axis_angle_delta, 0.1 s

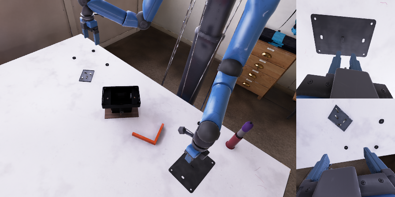R 387 -511 237, 0 0 -100, 0 -100 0, 94. L 520 330 84, -1 0 -100, 98 -19 -1, 26. Base. Camera 937 348 835, -54 -38 -75, -65 75 9

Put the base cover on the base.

right position: 0.0 0.0 0.0
left position: -1.1 2.7 -2.5; rotation: 0.08 -0.04 1.00 5.5
base: 0.0 0.0 0.0
